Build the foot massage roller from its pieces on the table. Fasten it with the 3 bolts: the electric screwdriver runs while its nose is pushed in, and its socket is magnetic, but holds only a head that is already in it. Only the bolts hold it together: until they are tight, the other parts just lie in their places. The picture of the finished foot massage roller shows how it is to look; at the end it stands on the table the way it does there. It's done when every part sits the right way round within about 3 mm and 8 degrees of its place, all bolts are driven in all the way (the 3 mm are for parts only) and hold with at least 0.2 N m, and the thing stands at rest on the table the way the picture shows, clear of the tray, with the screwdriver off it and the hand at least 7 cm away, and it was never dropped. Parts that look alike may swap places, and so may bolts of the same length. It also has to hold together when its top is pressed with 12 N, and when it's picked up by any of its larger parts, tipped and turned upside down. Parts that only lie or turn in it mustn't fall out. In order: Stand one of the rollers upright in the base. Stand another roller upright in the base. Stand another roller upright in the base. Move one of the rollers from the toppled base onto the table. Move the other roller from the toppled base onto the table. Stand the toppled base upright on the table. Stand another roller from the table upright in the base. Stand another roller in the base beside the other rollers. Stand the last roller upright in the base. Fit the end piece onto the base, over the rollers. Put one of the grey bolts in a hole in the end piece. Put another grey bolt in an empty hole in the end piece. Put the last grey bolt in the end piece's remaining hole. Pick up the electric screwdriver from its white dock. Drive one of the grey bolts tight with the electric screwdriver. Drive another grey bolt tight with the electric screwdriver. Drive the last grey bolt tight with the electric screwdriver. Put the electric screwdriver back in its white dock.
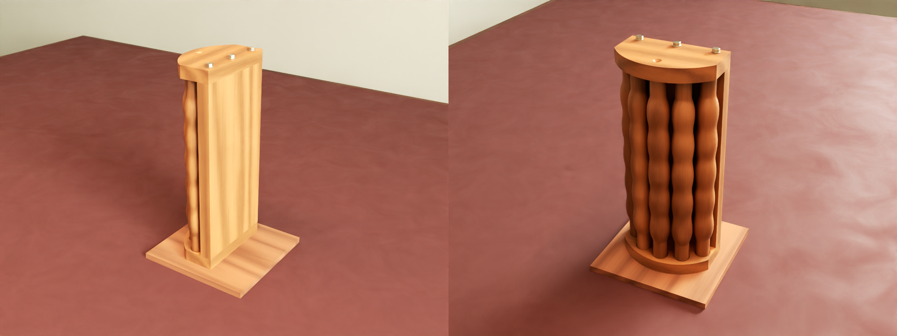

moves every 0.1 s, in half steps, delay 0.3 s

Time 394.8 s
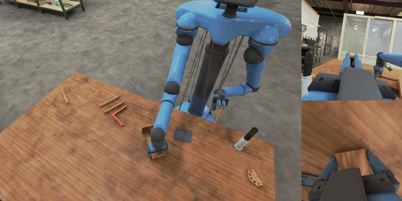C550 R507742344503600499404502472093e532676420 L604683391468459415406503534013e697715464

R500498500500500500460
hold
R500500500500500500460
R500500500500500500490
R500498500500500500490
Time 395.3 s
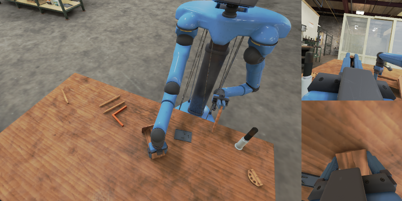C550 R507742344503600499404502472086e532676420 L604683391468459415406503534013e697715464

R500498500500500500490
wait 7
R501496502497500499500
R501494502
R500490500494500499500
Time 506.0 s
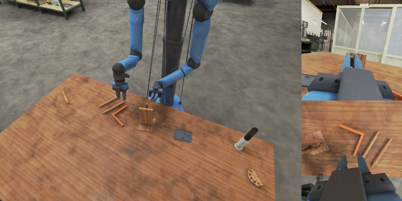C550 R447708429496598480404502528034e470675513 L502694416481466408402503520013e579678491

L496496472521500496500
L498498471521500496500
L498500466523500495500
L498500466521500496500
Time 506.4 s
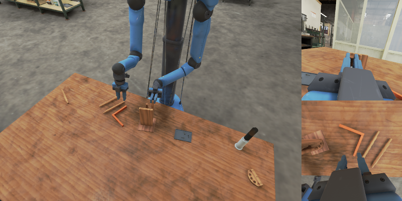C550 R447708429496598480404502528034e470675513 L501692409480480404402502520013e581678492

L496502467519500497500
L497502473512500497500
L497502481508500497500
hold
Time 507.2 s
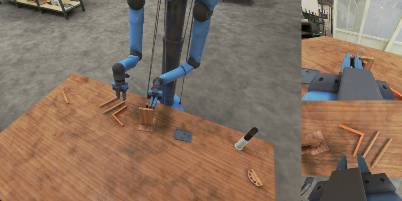C550 R447708429496598480404502528034e470675513 L500693399480500402402502520013e580678492

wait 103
L497500499
hold
L496500500
L497500499
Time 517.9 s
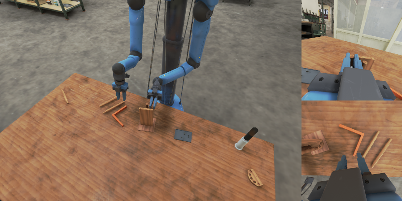C550 R447708429496598480404502528034e470675513 L500693399481500402402502519013e579678492

hold
hold
L500500500500500500509
hold
L500500500500500500514
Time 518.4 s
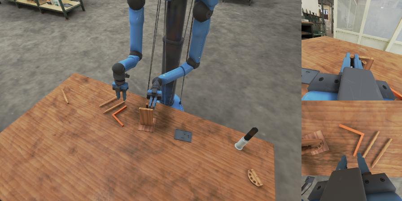C550 R447708429496598480404502528034e470675513 L499693399481500402402502519013e579678491

L500500500500500500504
L500500500500500500492
hold
L499498503
hold
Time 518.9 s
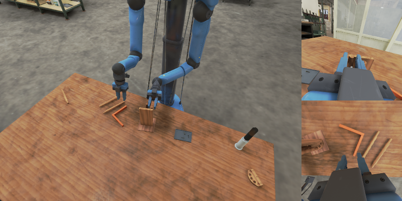C550 R447708429496598480404502528034e470675513 L499693398481500402402502519027e579678491

L502500503
L502500511
L503500519
L504498521
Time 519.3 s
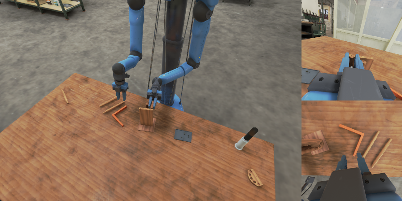C550 R447708429496598480404502528034e470675513 L499693399481500402402502519019e579678492

L502498518
L501498509
hold
hold
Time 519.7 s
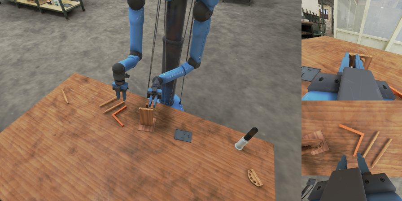C550 R447708429496598480404502528034e470675513 L500693402481500402402502519019e581678492

hold
hold
hold
hold
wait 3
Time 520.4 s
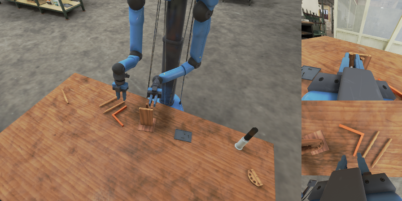C550 R447708429496598480404502528034e470675513 L500692403481500402402502519019e581678492

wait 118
R498500501500502500500
R492504503502504499500
R483508503503506501500
R469512507503510501500
R454518510503516498500
R442526513505522497500
R431530515508526497500
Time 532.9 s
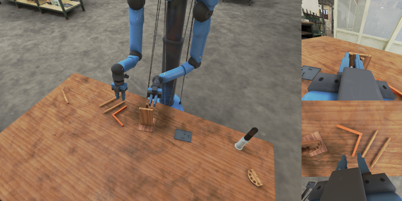C550 R444709430496598481405502532034e470675512 L500692403481500402402502519019e581678492

R423534520510530496500
R415536523508532495500
R411536523507534496500
R411536520507534496500
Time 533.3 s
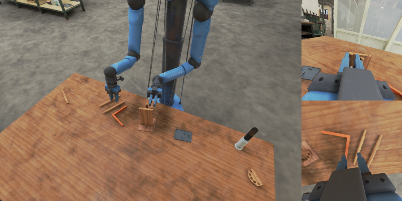C550 R431715433495599487412502548034e466674511 L500692403481500402402502519019e581678492

R419536518507530496500
R428532517507526496500
R441526516505522497500
R456518513503516498500
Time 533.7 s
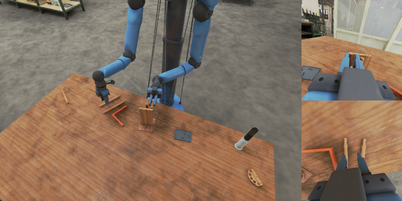C550 R409725438498600494429502571034e456670505 L500692403481500402402502519019e581678492

R472510508502510499500
R486506504500506500500
R494502501
hold
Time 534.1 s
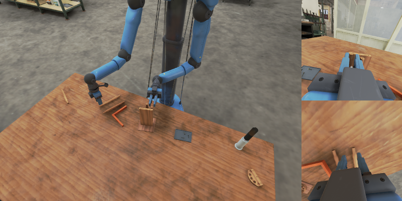C550 R399729440500600498439502579034e449667502 L500692403481500402402502519019e581678492

R500498500500500500500
hold
hold
R500500500
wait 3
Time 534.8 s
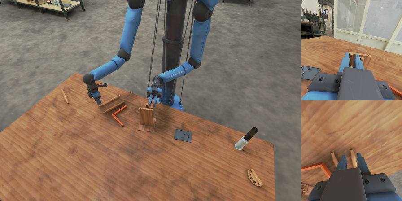C550 R398730440500600498440502580034e449667502 L500692403481500402402502519019e581678492

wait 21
R500500500
R500504500
R500512500
R500524500
R498534501
R498538501
R498538501
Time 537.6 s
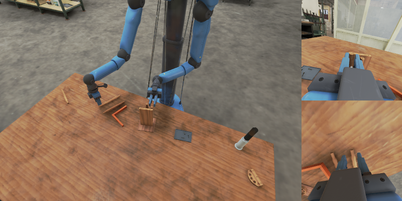C550 R398732440500600498440502580034e448667502 L500692403481500402402502519019e581678492

R497528499
R497518499
R500510500
R500504500
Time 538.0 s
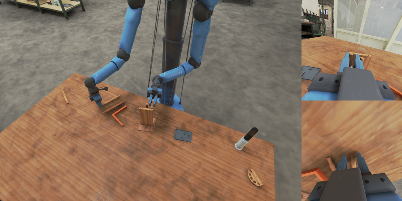C550 R398739441500600498440502580034e448666501 L500692403481500402402502519019e581678492

hold
R500500500
R501500502500500500466
hold
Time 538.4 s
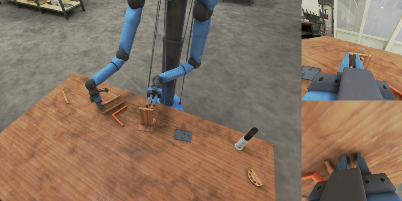C550 R397742440500600498440502580034e447665500 L500692403481500402402502519019e581678492

hold
hold
hold
hold
hold
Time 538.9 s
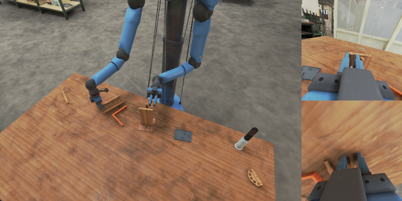C550 R397742441500600498440502580033e447666501 L500692403481500402402502519019e581678492

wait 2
R500494500
R499486498
R500474500
R502466499
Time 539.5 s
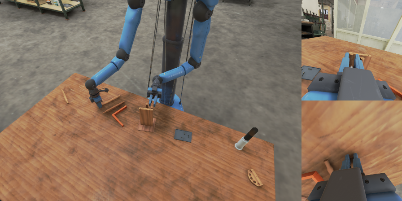C550 R397742441500600498440502580013e447666501 L500692403481500402402502519019e581678492

R503470501
R501482502
R501492502
hold
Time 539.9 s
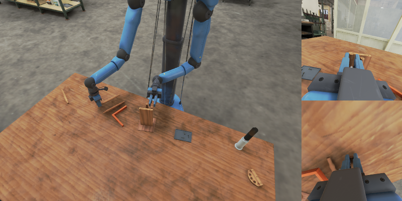C550 R397736440500600497440502580013e448666502 L500692403481500402402502519019e581678492

hold
hold
hold
hold
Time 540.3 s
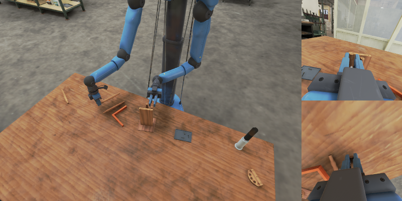C550 R398735441500600498440502580013e448666502 L500692403481500402402502519019e581678492

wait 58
L500500500500500500505
R502496499498500501500 L504498502
R506490499498500504500 L509494506503502501508
R513478499494500509500 L518492514511502498500
R520462494488500515500 L530490521517504497518
R532448494485500521500 L542504521526508496500
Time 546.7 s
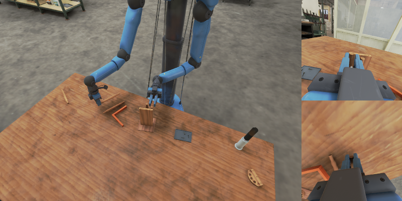C550 R398734440499600497440502580013e449667503 L500692404480501402402502520019e582677493

R543438494481500526500 L552528515538510493513
R553432490475498532500 L553556502545512488500
R561426485472496539500 L550578490546514487510
R569426482469494541500 L544586484545514488500
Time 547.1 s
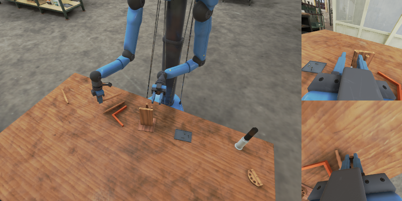C550 R405723439484597485440502580013e460673512 L509694407476522405403502524050e593675499

R574428482467492542500 L538582486537512488506
R580432481464488544500 L527566490528510492500
R587436476461486543500 L519552493522510493500
R591444476458482543500 L511536495515508493500
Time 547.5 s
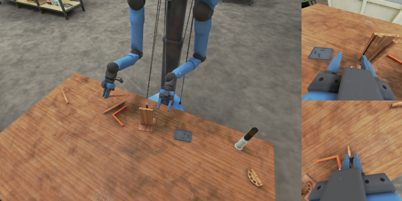C550 R418709436460585466437501577013e471677524 L519710403473550418406502533066e592674505

R596454475457478544500 L505524497508506495500
R597462474456476542500 L502512499506504499500
R597468474453474539500 L502504499503500501505
R593478475456470535500 L500500500500500500500
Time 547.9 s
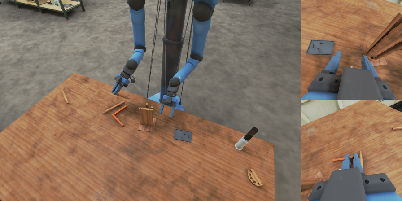C550 R439694431441550436427501568013e477677546 L523721401471563428408502539066e587675506

R591488476456468532500
R588496475458468527500
R586504475460468523500 L500500500500500500497
R579510479464468518500
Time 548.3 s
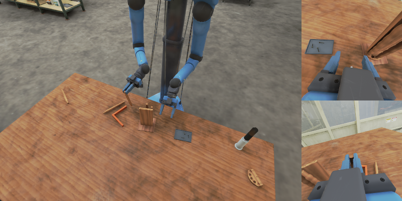C550 R459689426448509415415500552013e473676553 L523722401470564429408502540071e586675506

R574512482468466513500
R563512487473470510500 L500500500500500500507
R549514491478476507500
R533510493483480503500
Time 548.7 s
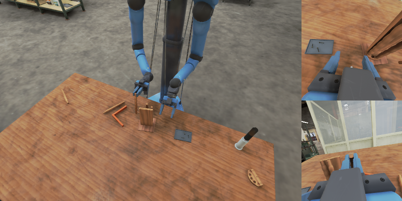C550 R476691421470478407405499531013e473677548 L523722401470564429408502540069e586675506

R521506496489486502500
R513504499
R504502500498498501500
hold
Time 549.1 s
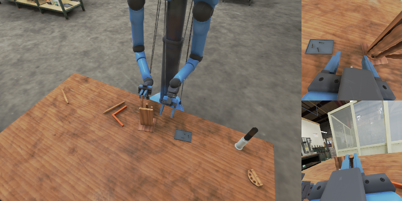C550 R484693420484466407402499518013e474678544 L523722401470564429408502540068e586675506

hold
hold
hold
hold
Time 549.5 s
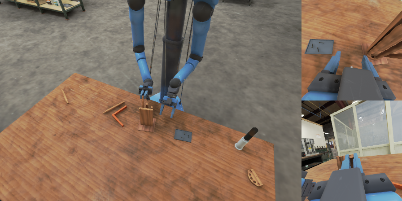C550 R485693420485465408401499516013e475678543 L523722401470564429408502540068e586675506

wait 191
R499500498
R497500492
R499502487
R500502486
R499502487
R498504489
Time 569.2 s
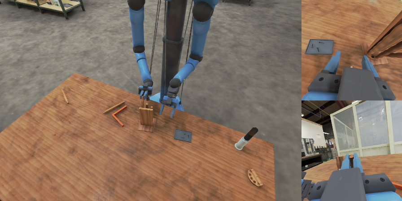C550 R484694418485465408401499516013e475678541 L523722401470564429408502540068e586675506

R499504494
R498504497
hold
R501502502
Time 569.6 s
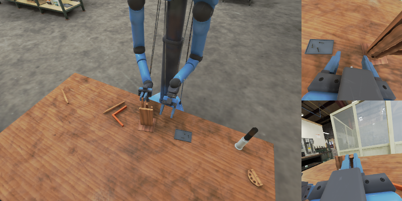C550 R484695416485465408401499516013e476678539 L523722401470564429408502540068e586675506

hold
R500502504
hold
R501500497504500500500
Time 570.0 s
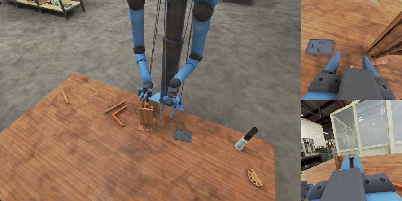C550 R484695416485465408401499516013e476678538 L523722401470564429408502540068e586675506

R500498488510502501500
R502496480514502500500
R500494474519500500500
R497494469522500498500
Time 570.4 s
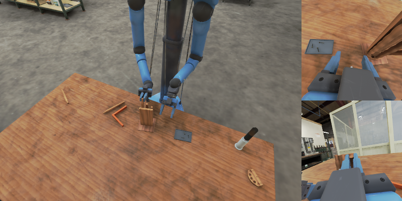C550 R484695416485467407401499516013e476678539 L523722401470564429408502540068e586675506

R495496465524500497500
R494498464523500495500
R494502464523500495500
R495502470518500496500
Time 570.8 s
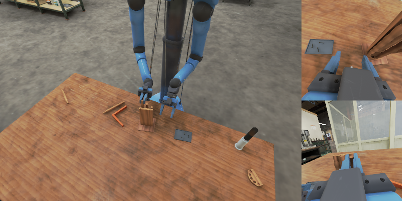C550 R484694409484481403401497516013e476678539 L523722401470564429408502540068e586675506

R496502479512500497500
R496500486507500500500
hold
hold
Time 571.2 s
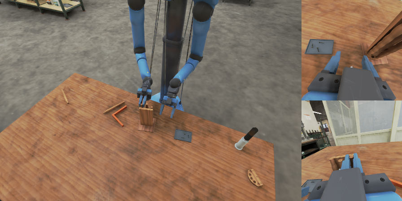C550 R483695402485497401401498515013e477678536 L523722401470564429408502540068e586675506

R501500502
hold
hold
hold
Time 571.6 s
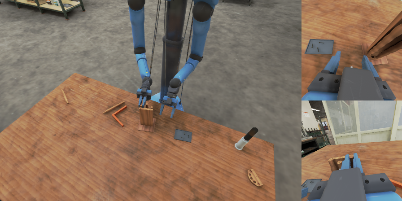C550 R483694401485498401401498515013e477678535 L523722401470564429408502540068e586675506

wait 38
R500498500500500500504
hold
R500500500500500500514
hold
hold
R500500500500500500492
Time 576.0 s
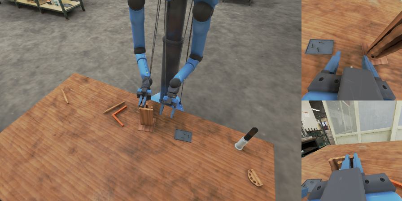C550 R483694401485498401401498515014e477678535 L523722401470564429408502540068e586675506

hold
hold
hold
hold
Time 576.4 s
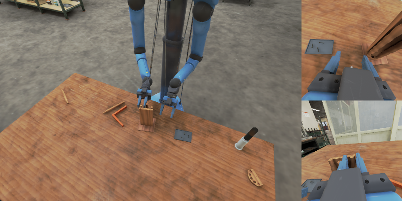C550 R483695401485498401401498515027e477678535 L523722401470564429408502540068e586675506

hold
R501498502
R502498503
R503500512
R503502519
R504500526
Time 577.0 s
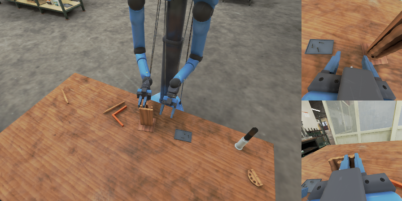C550 R483694401485498401401498515019e477678536 L523722401470564429408502540068e586675506

R505500527
R504500521
R503500512
R501500506
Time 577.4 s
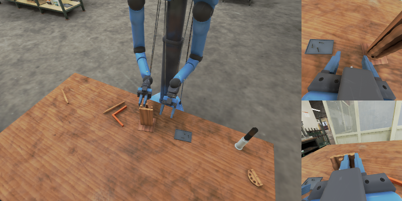C550 R484695405485499401401498515019e476678539 L523722401470564429408502540068e586675506

hold
hold
hold
hold
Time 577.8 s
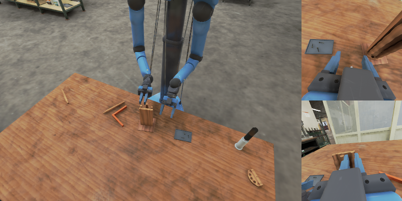C550 R484695408485499401401498515019e475678542 L523722401470564429408502540068e586675506

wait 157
R498500501
R492502503502502499500
R484506505503508498504
R472514508508514497500
R460520511516520495500
R440528514524526492500
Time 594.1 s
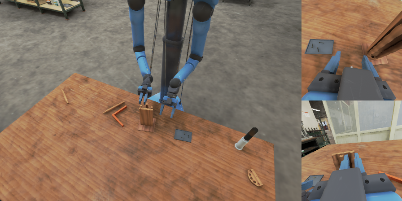C550 R483695409483499401401498517019e475678542 L523722401470564429408502540068e586675506

R424536517531530490500
R413540519537534484500
R411542520543534478500
R413544519545530474500
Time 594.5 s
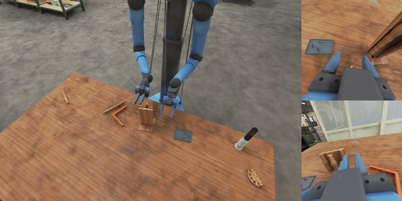C550 R474699411470511405405499530023e475678542 L523722401470564429408502540068e586675506

R415544518546528471504
R412544518545526467500
R413544519546524464506
R414542521545522462500
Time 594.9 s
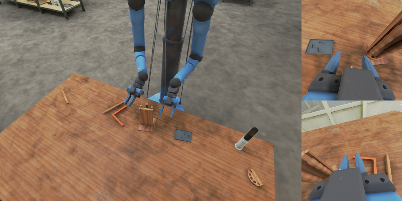C550 R453710416453548426416500554023e477678536 L523722401470564429408502540068e586675506

R417540522542520462508
R417538522541518460500
R420532519540518458500
R428528517536516459500
